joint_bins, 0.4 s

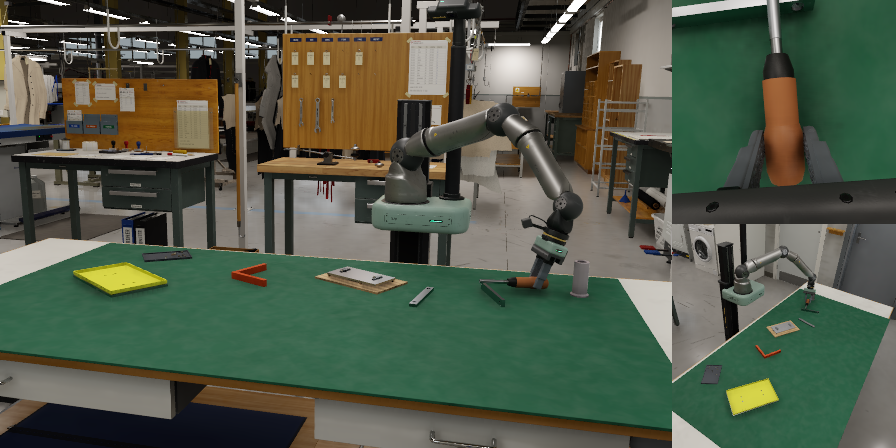R joints -62 65 -20 72 2 56 -58, 471 419 29, 11 -32 -94, -95 -32 0, 35. Torso joints 534. Base. Camera 2296 301 532, -95 -23 -20, -24 97 1

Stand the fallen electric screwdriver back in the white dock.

125 111 125 138 128 130 129 3 128 128 128 128
